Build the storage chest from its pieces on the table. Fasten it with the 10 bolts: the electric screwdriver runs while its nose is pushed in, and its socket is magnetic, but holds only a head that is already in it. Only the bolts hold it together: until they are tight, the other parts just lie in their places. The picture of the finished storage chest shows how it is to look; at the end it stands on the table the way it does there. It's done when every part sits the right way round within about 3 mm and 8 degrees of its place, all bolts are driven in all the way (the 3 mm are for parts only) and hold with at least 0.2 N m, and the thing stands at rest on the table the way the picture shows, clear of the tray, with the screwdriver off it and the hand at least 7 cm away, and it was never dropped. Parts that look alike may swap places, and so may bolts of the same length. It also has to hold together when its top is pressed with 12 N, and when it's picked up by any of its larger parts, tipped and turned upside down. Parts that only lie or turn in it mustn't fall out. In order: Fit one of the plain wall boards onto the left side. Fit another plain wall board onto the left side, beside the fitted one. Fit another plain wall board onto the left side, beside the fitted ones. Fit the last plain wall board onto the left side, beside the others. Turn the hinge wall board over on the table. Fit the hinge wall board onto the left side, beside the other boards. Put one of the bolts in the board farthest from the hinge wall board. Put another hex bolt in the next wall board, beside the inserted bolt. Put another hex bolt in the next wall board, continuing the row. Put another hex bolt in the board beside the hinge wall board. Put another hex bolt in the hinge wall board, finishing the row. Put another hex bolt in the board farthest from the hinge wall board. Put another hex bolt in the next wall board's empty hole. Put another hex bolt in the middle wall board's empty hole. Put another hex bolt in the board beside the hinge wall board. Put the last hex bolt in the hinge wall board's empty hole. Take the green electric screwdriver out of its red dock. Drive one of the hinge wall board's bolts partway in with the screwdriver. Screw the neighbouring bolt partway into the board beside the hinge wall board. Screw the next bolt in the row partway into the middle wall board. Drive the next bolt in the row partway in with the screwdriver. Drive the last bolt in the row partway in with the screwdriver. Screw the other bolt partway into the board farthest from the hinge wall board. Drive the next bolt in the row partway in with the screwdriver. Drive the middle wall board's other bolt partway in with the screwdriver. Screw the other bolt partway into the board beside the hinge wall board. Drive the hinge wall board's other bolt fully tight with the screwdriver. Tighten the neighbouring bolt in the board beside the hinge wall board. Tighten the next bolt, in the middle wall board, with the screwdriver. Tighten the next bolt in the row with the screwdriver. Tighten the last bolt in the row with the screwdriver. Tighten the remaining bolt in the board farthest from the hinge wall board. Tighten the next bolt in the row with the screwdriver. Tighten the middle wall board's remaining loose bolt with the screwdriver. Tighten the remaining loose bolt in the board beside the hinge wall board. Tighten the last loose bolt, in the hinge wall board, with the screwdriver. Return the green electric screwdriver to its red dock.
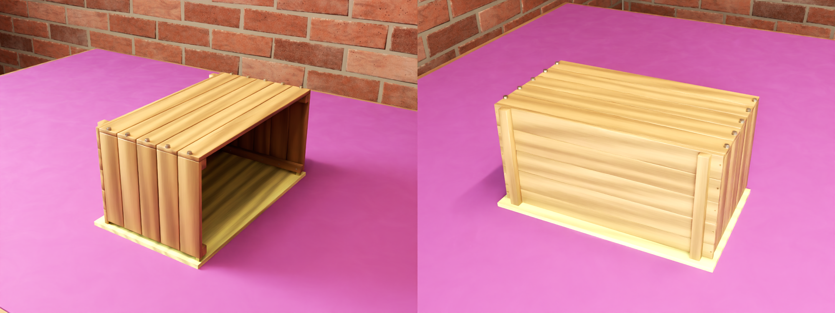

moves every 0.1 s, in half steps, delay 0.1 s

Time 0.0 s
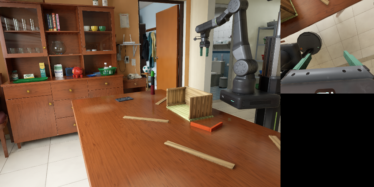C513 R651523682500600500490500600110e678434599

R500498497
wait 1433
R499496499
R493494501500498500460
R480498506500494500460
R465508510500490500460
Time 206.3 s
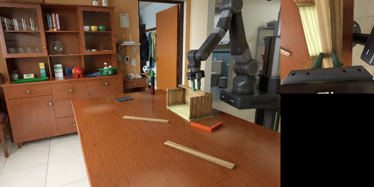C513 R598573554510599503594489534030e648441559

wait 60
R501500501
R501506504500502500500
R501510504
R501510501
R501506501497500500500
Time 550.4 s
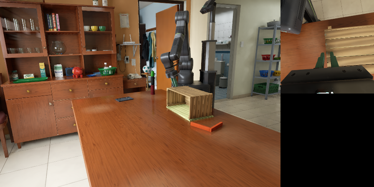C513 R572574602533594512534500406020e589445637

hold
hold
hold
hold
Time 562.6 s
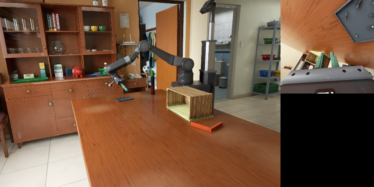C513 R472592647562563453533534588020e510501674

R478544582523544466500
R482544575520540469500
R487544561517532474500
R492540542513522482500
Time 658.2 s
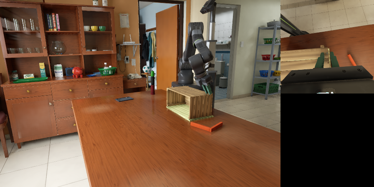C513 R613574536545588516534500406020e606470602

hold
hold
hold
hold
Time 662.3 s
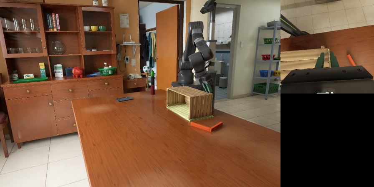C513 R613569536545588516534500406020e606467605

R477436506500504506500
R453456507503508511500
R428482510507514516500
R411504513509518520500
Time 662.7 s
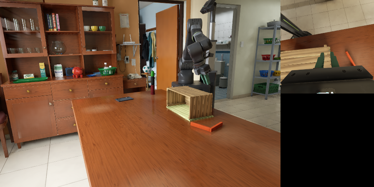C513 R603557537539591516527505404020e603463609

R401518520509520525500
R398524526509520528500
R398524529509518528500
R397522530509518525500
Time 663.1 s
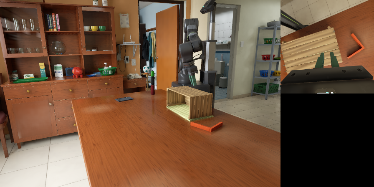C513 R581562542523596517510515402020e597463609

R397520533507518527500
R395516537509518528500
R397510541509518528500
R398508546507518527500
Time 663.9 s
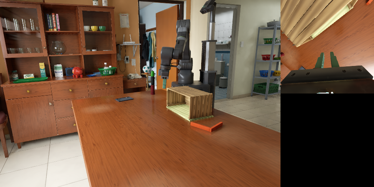C513 R538567558492596527477524406020e583465612

R404502554509514528500
R404500554507514527500
R404500554506512528500
R408496555507512530500
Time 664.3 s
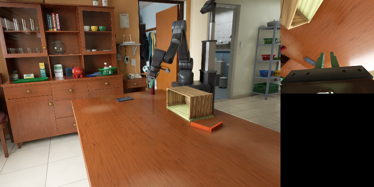C513 R516567570476591533462523410020e576466614

R414494558509512528500
R415494562509510528500
R415496568507508530500
R414494570507506530500
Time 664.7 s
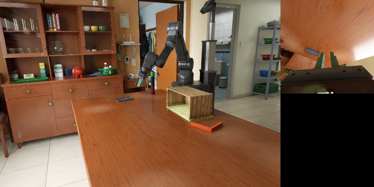C513 R496566583461582541450519415020e568467617

R415492571509506528500
R418492571507506527500
R420494572507504527500
R420496575509500528500
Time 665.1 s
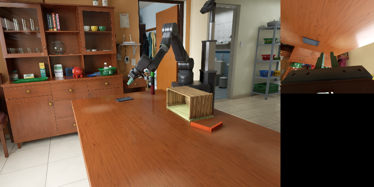C513 R477565598447570548443512419020e559469621

R422500575507498527500
R428504575507498524500
R432508577507496524500
R438516579507492521500
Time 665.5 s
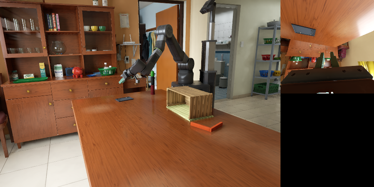C513 R460566614435556551442506419020e549472627

R442524581506490520500
R449536579504488516500
R459546575503486511500
R472554574500486506500
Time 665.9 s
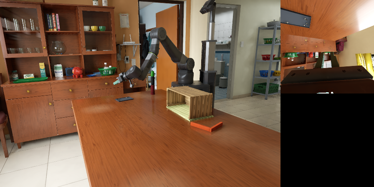C513 R448573632424545548448503415020e537476637

R485562575499486501500
R497570574497484497500
R507576569496484493500
R517576562493486490500
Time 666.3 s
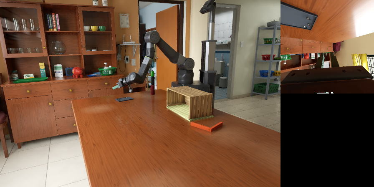C513 R445590649420546537459502409020e526482650

R524574555493488487500
R526566542494490489500
R520558528496494493500
R511542514
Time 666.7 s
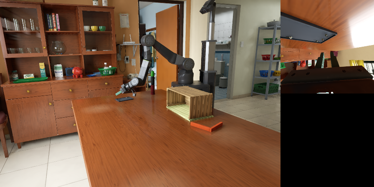C513 R450604658421553530465501406020e519487660

R506526506499498499500
hold
R501500501
hold
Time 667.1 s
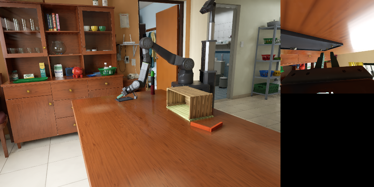C513 R450609659421554529466500406020e518490660

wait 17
R501500501500500500491
R503502500
R503504500
R501506499
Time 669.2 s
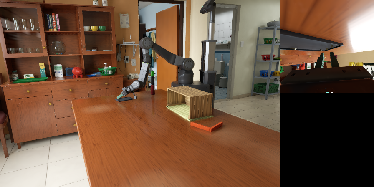C513 R451609659421554529466500406020e518490660

R500508500
R500510500
R501512501
R503510500
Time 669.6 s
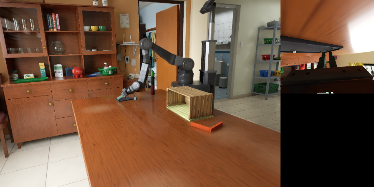C513 R450612659421554529466500406011e517493660

R503506500
hold
R501504501
R501504501499500499489
hold
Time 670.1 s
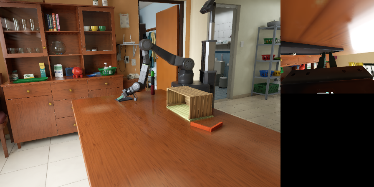C513 R450612659421554529466500406011e516493660

hold
hold
hold
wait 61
R503498500
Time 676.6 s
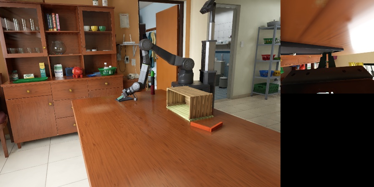C513 R450612659421554529466500406006e516493660

R503490500
R496472493501502501500
R489452486504504504500
R480436472504504507500
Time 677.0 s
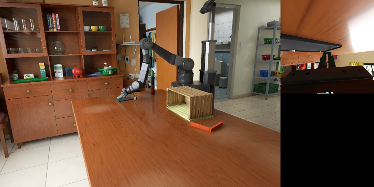C513 R449607657421553530465501406006e519489658

R474424460507506510500
R476420448509510511500
R484422439506512511500
R496424434504512507500
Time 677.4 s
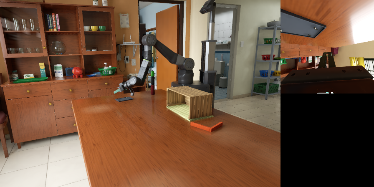C513 R444590646419546538458502409006e526483648

R505426432504512504500
R517432429503512503500
R528440426501510499500
R538448425499510493500
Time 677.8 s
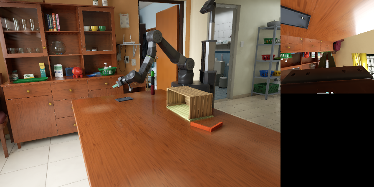C513 R447575630422544545451503413006e537477636

R546456422496510490500
R554466421496508487500
R559474423494506483500
R562480426494504480500
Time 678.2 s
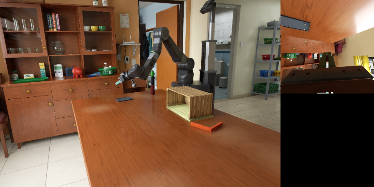C513 R458568613430553548446506416006e549473626

R568484429494502477500
R573490432494500477500
R576490432494498477500
R578494433493498476500
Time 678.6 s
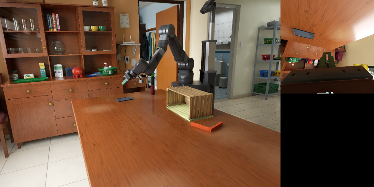C513 R474565597440566546448511415006e560470620

R579498435493496473500
R580500436493494473500
R585502438494492475500
R587502438494492475500
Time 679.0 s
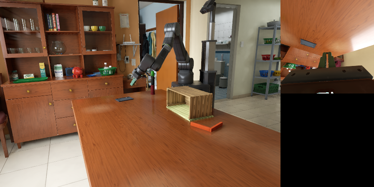C513 R492566582452578540455517412006e569468616

R589502439493490473500
R590500440493488473500
R592500445493488473500
R595500447493488473500
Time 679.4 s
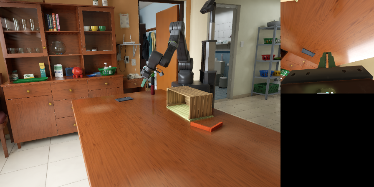C513 R512566568466588532466520408006e577466613

R596500449493488476500
R596500449493486476500
R595500450493486473500
R595500453493484473500
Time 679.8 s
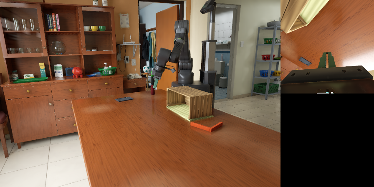C513 R533567556481595525480521404006e585465611

R597498456494484475500
R602494457494484475500
R602490457493484473500
R599488463493482473500
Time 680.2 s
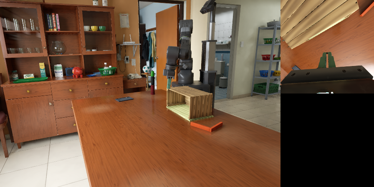C513 R555566546497598519497518402006e592465609

R596486469493482476500
R596484471493482476500
R596484471491480475500
R599484474493480473500
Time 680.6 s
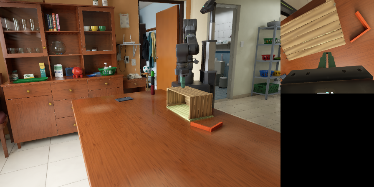C513 R577563539513598514514512402006e598464609

R605484477494482475500
R598488481493482476500
R586494487493482479500
R565510491494486483500
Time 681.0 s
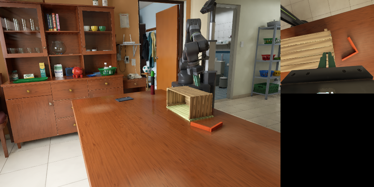C513 R601561534529595512531502405006e605464608

R544530493497492489500
R523542497497496494500
R508542500
R500530503
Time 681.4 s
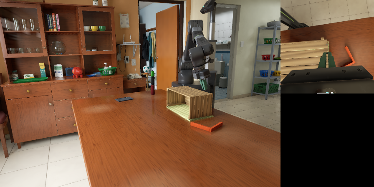C513 R605569533533594512534500406006e606467605

R497518503
hold
hold
R500498503
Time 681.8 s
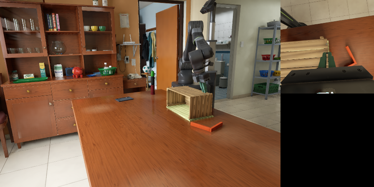C513 R605571533532594512534500406006e606468604

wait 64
R499500501
R499504501
R497508503
R499508504
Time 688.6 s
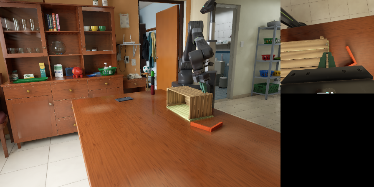C513 R605572533532594512534500406006e606468604

R500504503
hold
R500500500
hold
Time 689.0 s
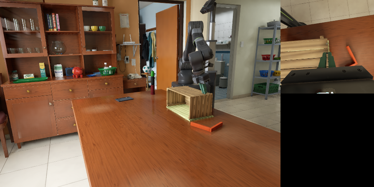C513 R605573533532594512534500406006e606469603

hold
R499500501
hold
R500500503
R500500503
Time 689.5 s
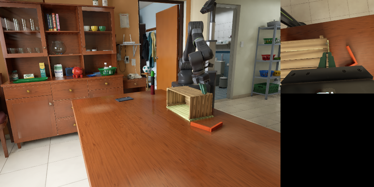C513 R605573533532594512534500406006e606469603

R500502503
hold
R499502501
hold
hold
R499502501500500500500
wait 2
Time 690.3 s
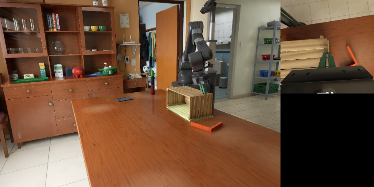C513 R605574533533594512534500406006e606469603

hold
hold
hold
hold
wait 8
